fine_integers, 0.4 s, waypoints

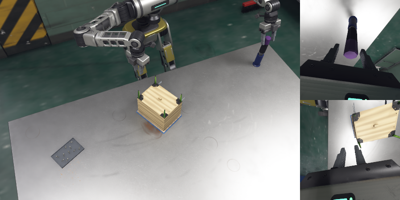R 399 -311 1054, 0 -1 -100, 96 27 0, 26. L 539 473 972, 30 -3 -95, 10 100 0, 62. Base. Camera 1235 -743 2148, -49 29 -82, 52 85 -1
39923,-31074,105404,18935,25036,-82,2618,53866,47312,97151,1419,28323,-152,6196,0,0,0

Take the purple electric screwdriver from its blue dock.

39923,-31068,105404,18919,25035,-109,2618,53882,47324,93364,1405,28310,-153,6196,-1,0,-2
